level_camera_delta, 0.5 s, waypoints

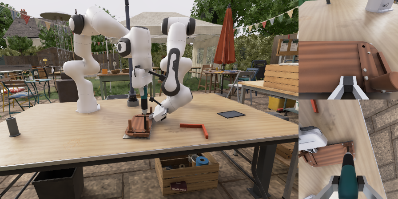R -30 148 726, 1 100 0, -27 0 -96, 31. L 0 346 916, -85 52 8, 10 1 99, 0. Camera 380, -1 25 97, 100 3 0

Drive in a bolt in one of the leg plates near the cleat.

R500501501500500500490 L500506502500500499501
